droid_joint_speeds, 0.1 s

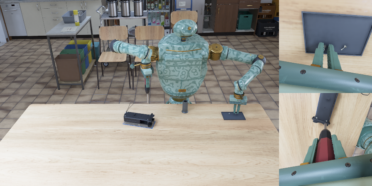R joints 142 53 -115 106 -100 110 -91, 473 -271 302, -1 2 -100, -97 -24 0, 30. L joints 73 77 -84 122 -134 89 10, 390 355 25, 0 0 -100, -20 -98 0, 11. Torso joints 248. Base. Camera 1987 -254 1078, -87 -4 -48, -2 100 -4

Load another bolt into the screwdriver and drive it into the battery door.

[-0.01, 0.00, 0.00, -0.01, 0.00, 0.00, -0.01, 1.00, -0.05, -0.05, -0.01, -0.06, -0.02, -0.05, 0.02, 0.90, 0.000, 0.000, 0.000, 0.00]
